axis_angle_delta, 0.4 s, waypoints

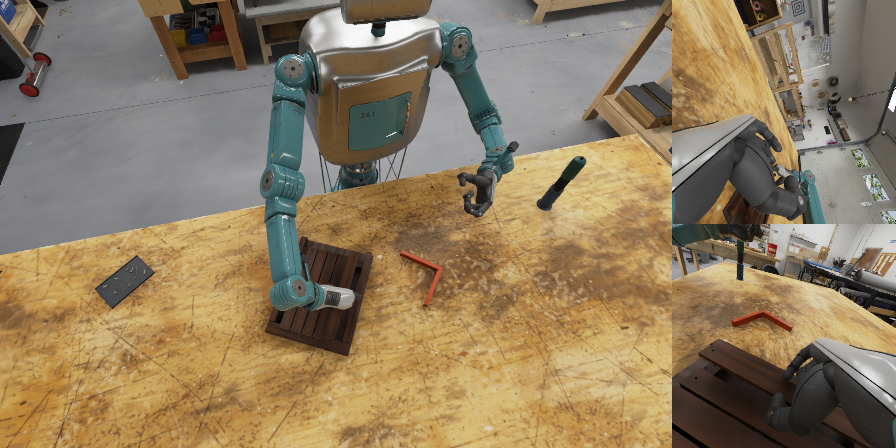R 585 -281 51, -36 21 -91, 57 82 -4, 13, tips 18 27 107, 18 66 107, 7 45 63. L 515 66 261, -2 -94 35, -91 17 38, 26, tips 16 -19 106, 16 -75 108, 7 -44 74. Base. Camera 924 -393 961, -52 16 -84, 33 94 -3

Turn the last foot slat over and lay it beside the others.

right position: 0.0 0.0 0.7; rotation: 0.03 -0.99 -0.12 0.4; gripper: 0.0; thumb: 0.0 0.6 -0.3; index: 0.1 -0.7 -0.3; middle: 0.0 0.0 0.0
left position: 0.0 0.0 0.0; rotation: -0.79 -0.14 0.59 0.5; gripper: 2.6; thumb: 0.0 -0.1 0.1; index: 0.0 0.0 0.0; middle: 0.0 0.0 0.0
base: 0.0 0.0 0.0
